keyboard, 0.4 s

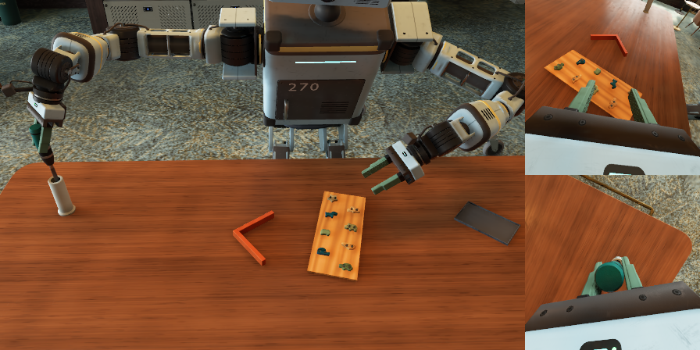R -570 659 946, -32 91 -27, -66 0 75, 33. L 288 762 922, -83 53 -17, -20 0 98, 60. Base. Camera 893, 0 63 78, 100 0 0

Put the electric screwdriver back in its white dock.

R> f34 x33
